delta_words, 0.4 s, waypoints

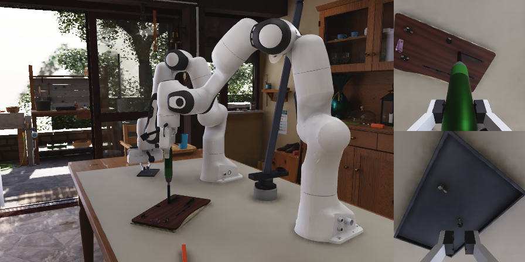R -290 457 1833, -1 100 0, -88 -1 -48, 12. L -116 269 1297, -3 100 0, 7 1 100, 33. Camera 487, 0 14 99, 100 1 0

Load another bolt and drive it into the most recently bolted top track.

R right 19 down 1 near 21 ccw 21 open 3 L up 1 tipaway 0 close 33
